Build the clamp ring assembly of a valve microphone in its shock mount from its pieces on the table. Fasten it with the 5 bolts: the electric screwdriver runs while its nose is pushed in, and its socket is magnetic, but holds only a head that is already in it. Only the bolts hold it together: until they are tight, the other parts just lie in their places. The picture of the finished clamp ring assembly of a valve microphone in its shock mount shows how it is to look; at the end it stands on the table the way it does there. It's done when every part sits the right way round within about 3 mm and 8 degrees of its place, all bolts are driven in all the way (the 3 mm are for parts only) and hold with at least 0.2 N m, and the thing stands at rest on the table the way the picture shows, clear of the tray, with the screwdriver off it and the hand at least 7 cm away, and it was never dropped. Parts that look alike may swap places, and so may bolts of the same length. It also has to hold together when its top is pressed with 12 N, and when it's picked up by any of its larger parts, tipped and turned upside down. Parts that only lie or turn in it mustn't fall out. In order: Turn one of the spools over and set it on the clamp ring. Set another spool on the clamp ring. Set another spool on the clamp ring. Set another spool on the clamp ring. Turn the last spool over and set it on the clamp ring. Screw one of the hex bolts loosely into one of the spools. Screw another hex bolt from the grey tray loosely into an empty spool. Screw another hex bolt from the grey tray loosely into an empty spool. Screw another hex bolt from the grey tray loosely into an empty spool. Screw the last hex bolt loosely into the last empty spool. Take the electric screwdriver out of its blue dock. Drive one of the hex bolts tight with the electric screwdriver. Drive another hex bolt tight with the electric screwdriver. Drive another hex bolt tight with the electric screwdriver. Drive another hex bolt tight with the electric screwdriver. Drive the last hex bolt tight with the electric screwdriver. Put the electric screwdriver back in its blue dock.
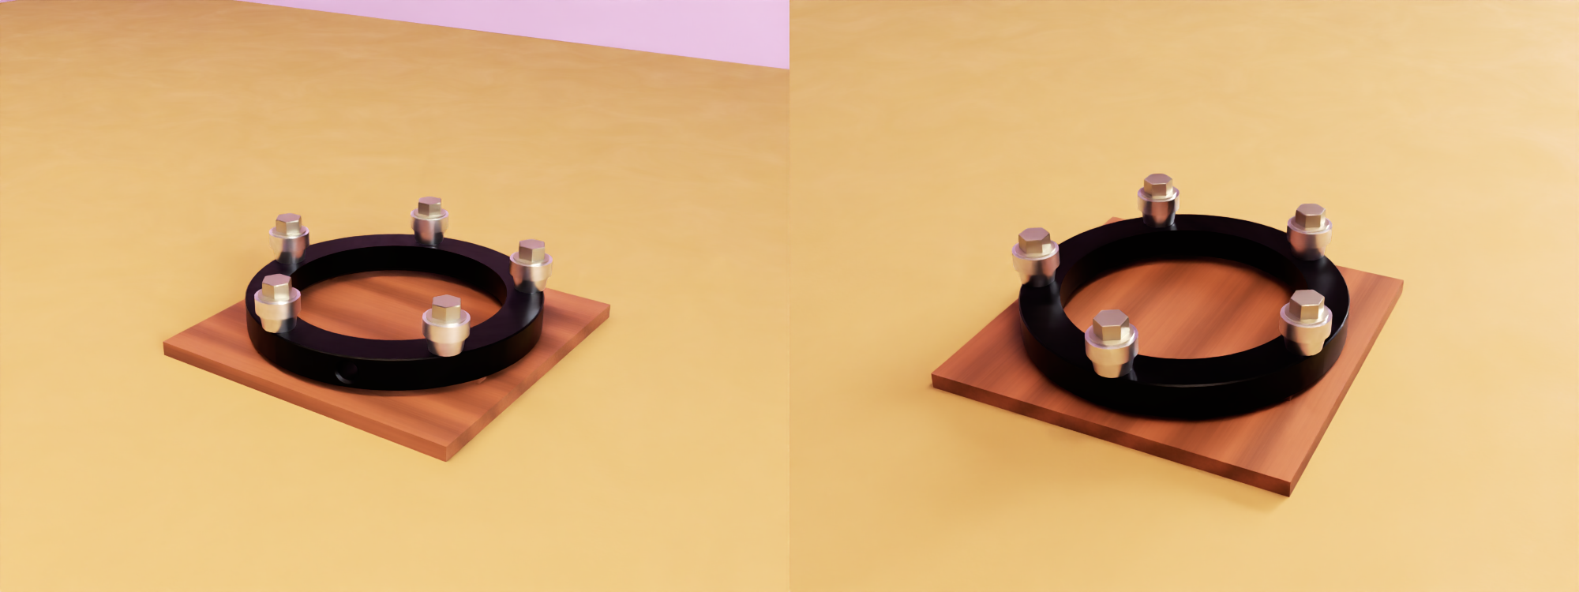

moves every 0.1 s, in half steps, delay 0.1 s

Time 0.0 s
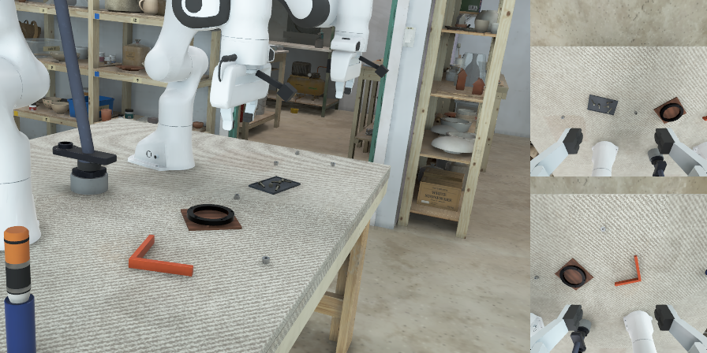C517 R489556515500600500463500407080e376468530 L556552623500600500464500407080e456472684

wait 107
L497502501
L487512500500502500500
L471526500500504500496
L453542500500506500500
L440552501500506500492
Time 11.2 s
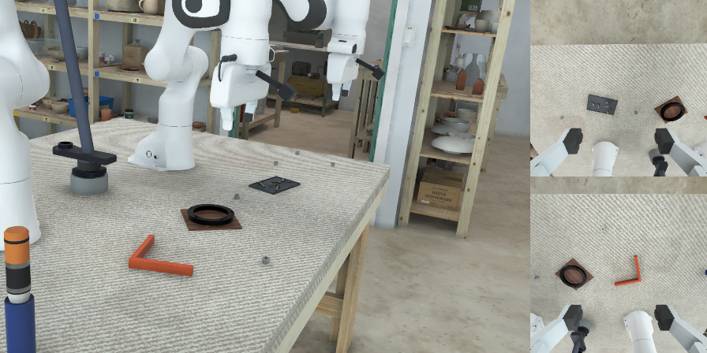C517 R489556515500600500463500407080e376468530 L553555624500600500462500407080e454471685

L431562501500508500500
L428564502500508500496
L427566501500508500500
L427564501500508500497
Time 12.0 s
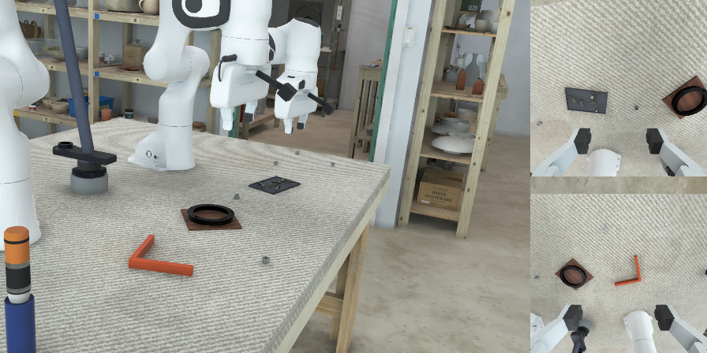C517 R489556515500600500463500407080e376468530 L525579624500600500452500412061e444469687

L427566501500510500500
L427566501500508500497
L427566501500508500500
L429566500500508500497
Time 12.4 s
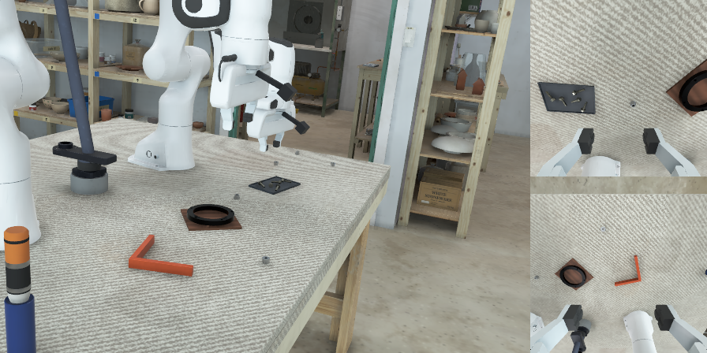C517 R489556515500600500463500407080e376468530 L508595624500600500446500416054e444469686

L436568501499508502500
L445568501499508502500
L460568501
L476566500500502500500
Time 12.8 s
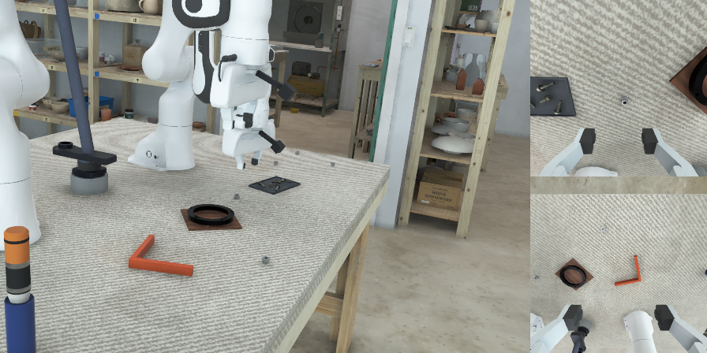C517 R489556515500600500463500407080e376468530 L494609624500600500442500419051e448471680

L489554499
L498538499498502499503
L500520500
L499506502500500500500
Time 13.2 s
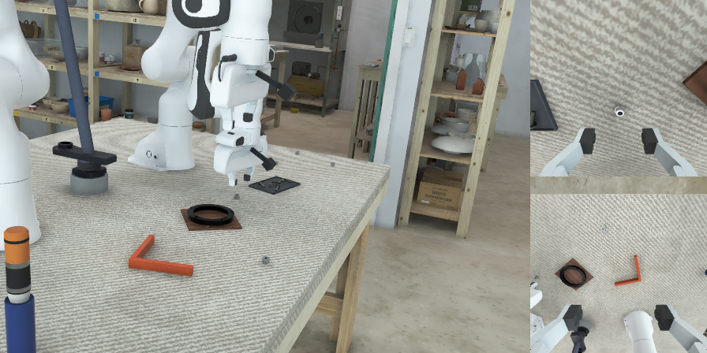C517 R489556515500600500463500407080e376468530 L491621624500600500441500420051e458475673

L500500500500500500496
hold
hold
hold
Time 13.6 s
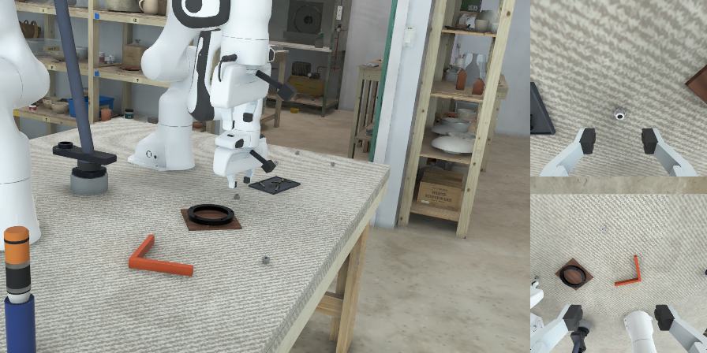C517 R489556515500600500463500407080e376468530 L491622624500600500440500420050e458476672

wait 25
L500504500500500500485
L495516502
L492528503500500500479
L492532503
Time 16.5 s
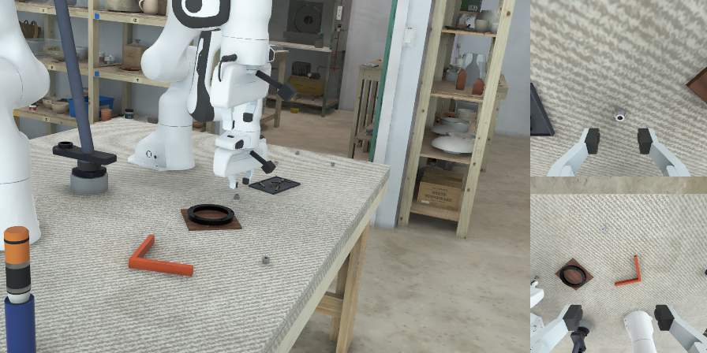C517 R489556515500600500463500407080e376468530 L491623624500600500440500420035e459476671

L495528502
L497522501
L500516500
hold
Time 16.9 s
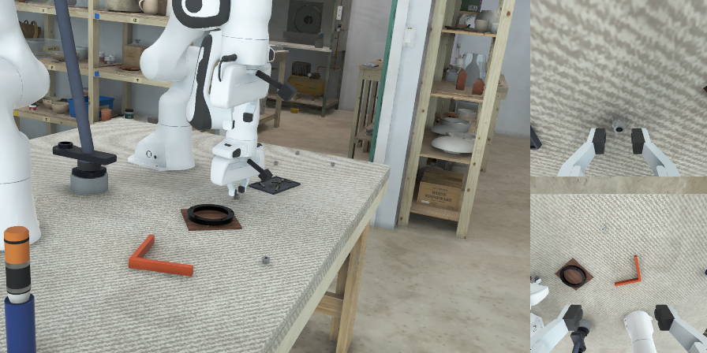C517 R489556515500600500463500407080e376468530 L489629624500600500440500420028e463480666

L500504500
hold
hold
hold
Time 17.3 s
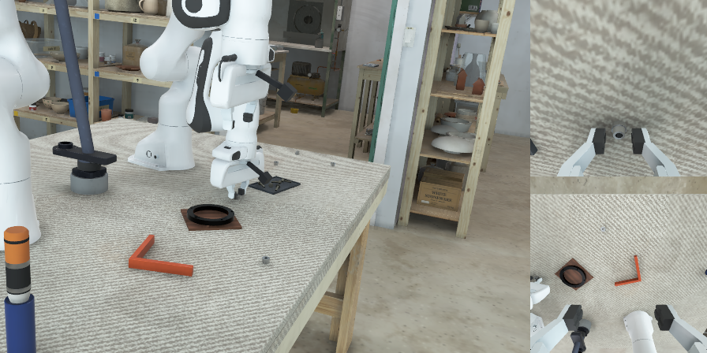C517 R489556515500600500463500407080e376468530 L489630624500600500440500420028e464481665

L500500500500500500482
hold
hold
L500500500
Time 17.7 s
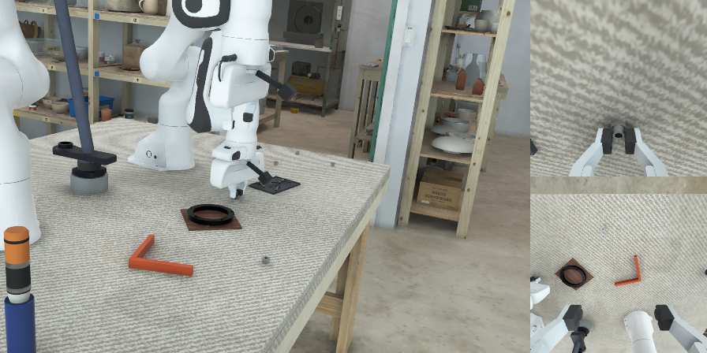C517 R489556515500600500463500407080e376468530 L489630624500600500440500420013e464481665

hold
L500500500500500500497
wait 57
R498504504505500498500 L500490500
R497508512513500495500 L500474500
R494518522524500491492 L501452494497498501500
R491526529534500485500 L500434487492498503500
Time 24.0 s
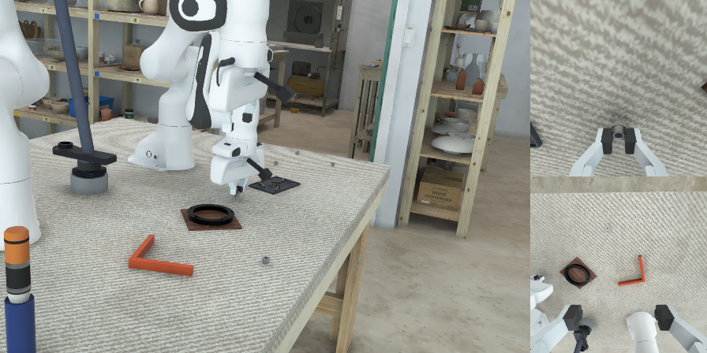C517 R489557517502600507463507407080e375468530 L489627624500600500441500420013e462479667

R489530532538500485485 L496432476486498507500
R490524531535500486500 L494440466480496510500
R492522527532502488500 L493450459477496511500
R493522525530502488494 L494450455474496512500
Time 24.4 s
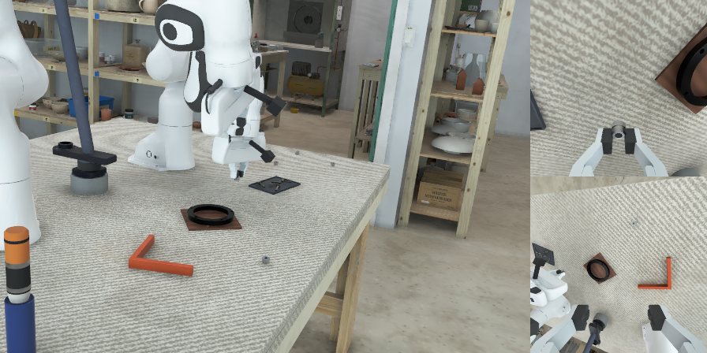C517 R487562523511595529465531411065e373467530 L489615620496599490442489419013e454473677

R492524527533500487500 L493446448471494515500
R490526531535500486494 L494440442468492516500
R487528533541500484500 L493434435466492517500
R486532540546500482493 L492426428459494521500
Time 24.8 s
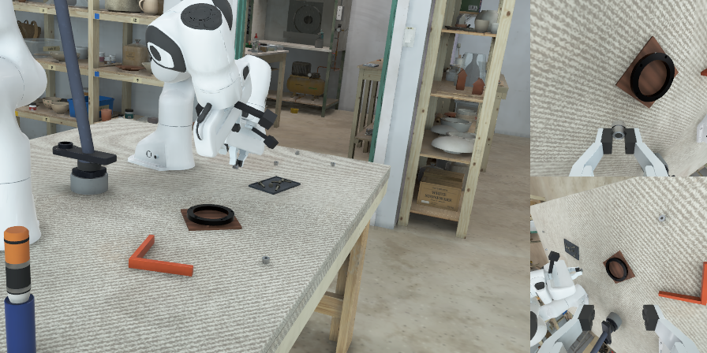C517 R485568530521582554470558424053e374468529 L487602607486593465449464422013e445470680

R485532542548500483500 L491420421457494522500
R485532542548500483494 L491418421456492523500
R485532542549500481500 L489420420455494525500
R485532542551500482493 L491426421454494527500
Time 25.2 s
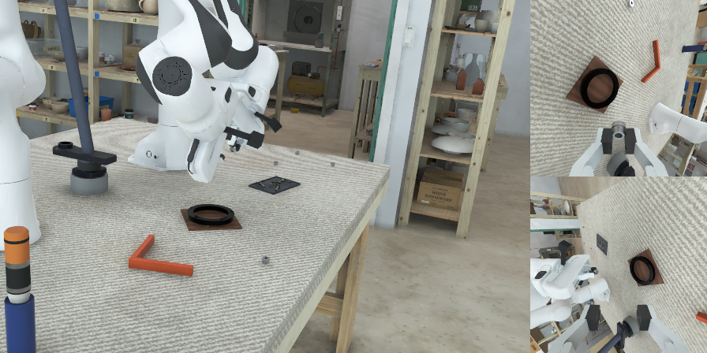C517 R482575539530555577480583448040e379468527 L485585591476575438460434436013e438469681

R485532542551500482500 L490436422454494527500
R487532542549500481495 L491448425454496527500
R489530543546500482500 L493468430453496529500
R493528543545500484500 L495490436453496529500
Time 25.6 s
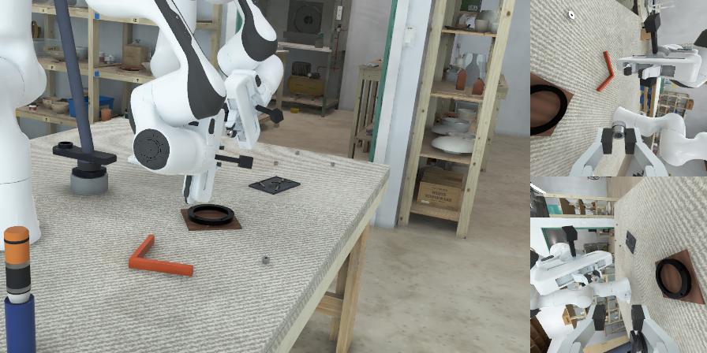C517 R479582548536521591493598481028e393472524 L483573574467545417476411461013e441469681

R498520543534500489500 L495524445456498528500e633542481
R505512540518500495500 L496558456459498527500
R509502528 L497568470465498523500
R503502512 L496558480474498517500
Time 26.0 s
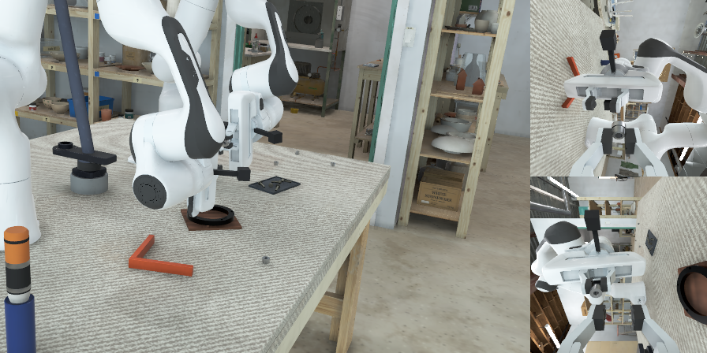C517 R479585556537500593500600500028e407478522 L482579563464510407495401491013e467478677

L498536490487500509500
L499518497
L500506500501500503500
hold
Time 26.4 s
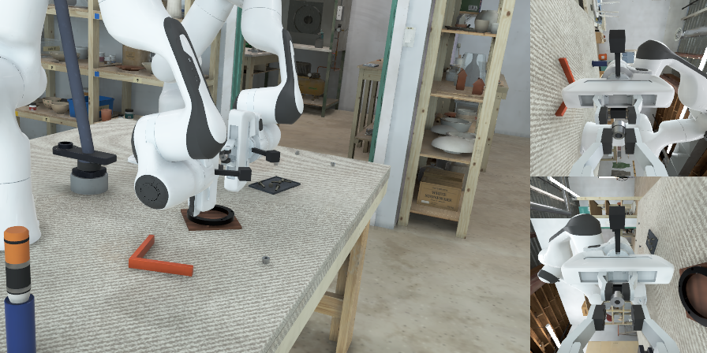C517 R479585557537500593500600500028e407478523 L481585561463500407500400500013e481488674

hold
hold
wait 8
R501500503
R503500508
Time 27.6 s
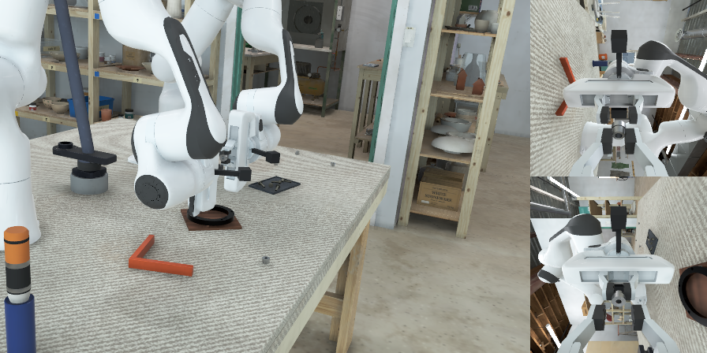C517 R479585557537500593500600500028e407478522 L481585561464500407501400499013e481488674

R507500514
R508500515
R506500511
R504500506
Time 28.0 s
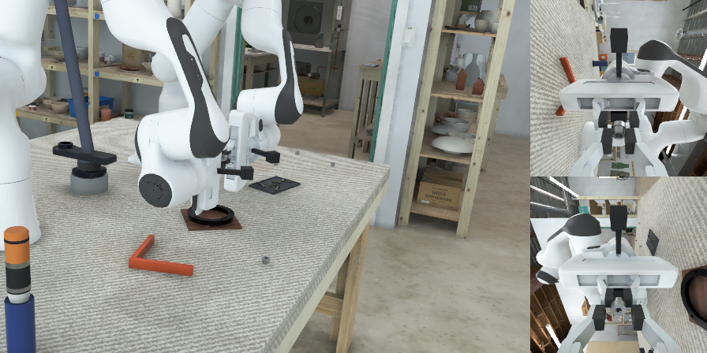C517 R481585560537500593500600500028e408479523 L481585561464500407501400499013e481488674

R503500504
hold
hold
R500500500500500500485
hold
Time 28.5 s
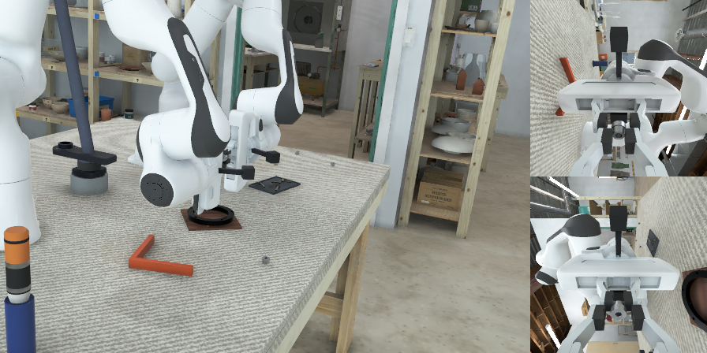C517 R481585560537500593500600500028e408479524 L481585561464500407501400499013e481488674

hold
hold
hold
R500500500500500500496
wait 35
L500500500500500500513
hold
hold
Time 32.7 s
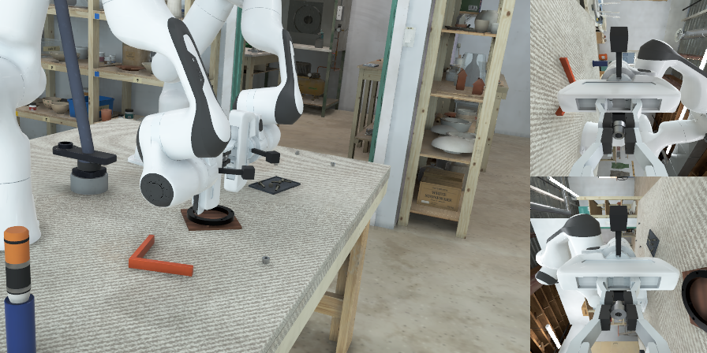C517 R481585560537500593500600500016e408479524 L481585561464500407501400499013e481488674

hold
hold
hold
R498500495 L502498505
R491500481 L507498519
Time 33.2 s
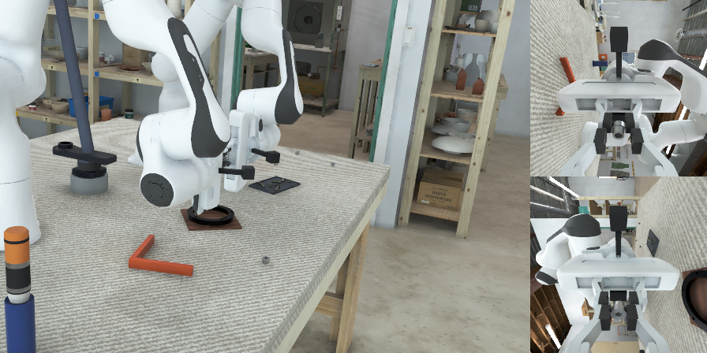C517 R481585560537500593500600500016e408479524 L481585561464500407501400499026e481488674

R488502470493500501500 L515500538
R491514476477500502500 L521502559503500499500
R495524491462498506500 L525506574508500497505
R499530506452498508500 L525510587517502497500
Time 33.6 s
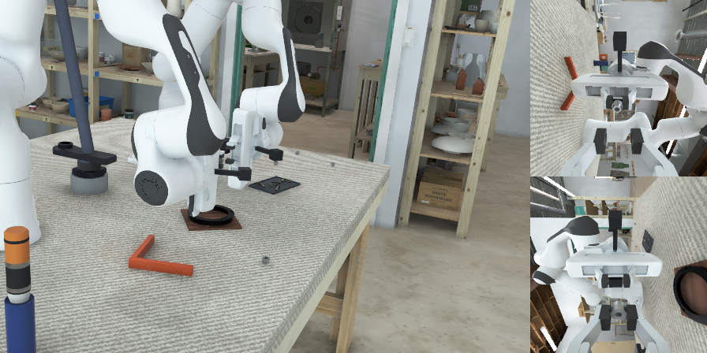C517 R479586556537507593499600493016e405477523 L484585569464501407501400499026e479485677

R504532515447498510500 L528516597526502497504
R504532520447496510500 L528518601531500495500
R504532520447494510500 L528518601532500493500
R504532520447494510500 L527518603532500493500
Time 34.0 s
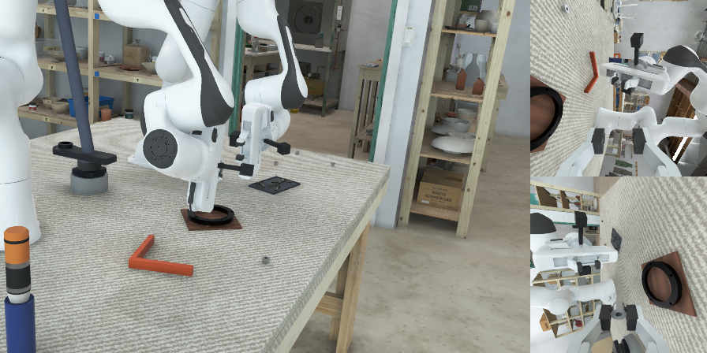C517 R480593557533541585493591459016e398473528 L490588588464517408498402482030e469477683

R504530520447494508500 L526520605532500493503
R505530518449494509500 L526520605532498493500
R505532518448492511500 L526520605534498494505
R505532518448490513500 L526520605534498494500
